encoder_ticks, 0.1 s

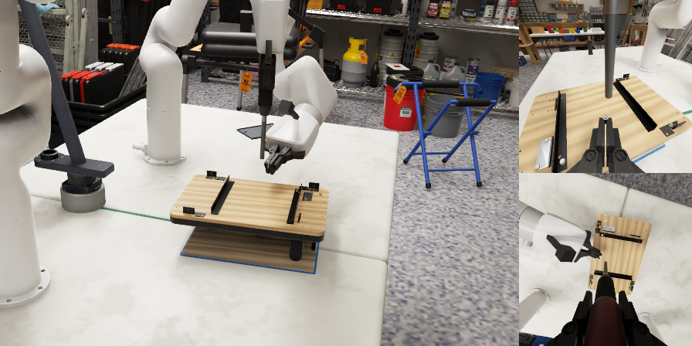R joints 7 6 41 90 -4 84 32, 423 22 356, 1 1 -100, 26 -97 -1, 34. L joints 143 -23 -132 130 61 63 -139, 439 68 150, -24 -90 -36, -97 26 0, 2. Camera 670 -1010 610, -22 89 -40, 96 26 5
2122,2122,2510,3073,1998,3006,2417,34,3672,1782,545,3525,2738,2766,465,2

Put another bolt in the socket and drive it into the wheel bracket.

2123,2122,2510,3070,1998,3008,2417,0,3691,1775,549,3530,2757,2747,456,0
